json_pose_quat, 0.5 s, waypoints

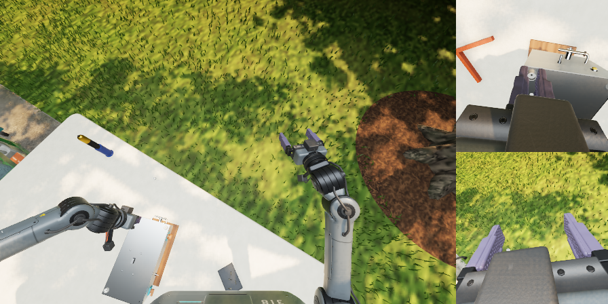R 506 -248 1183, 89 15 -43, 17 -99 0, 94. L 218 396 963, 0 0 -100, -27 -96 0, 15. Base. Head 0 69. Camera 216 0 1759, 36 0 -93, 0 -100 0
{"right": {"position": [0.506, -0.248, 1.183], "rotation": [0.046, -0.842, -0.071, -0.533], "gripper": 0.094}, "left": {"position": [0.218, 0.396, 0.963], "rotation": [0.001, 0.990, -0.138, -0.001], "gripper": 0.015}, "base": [0.000, 0.000, 0.000], "head": [0.001, 1.200]}

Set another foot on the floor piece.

{"left": {"position": [0.218, 0.396, 0.961], "rotation": [0.001, 0.991, -0.134, -0.001], "gripper": 0.030}, "head": [0.000, 1.200]}
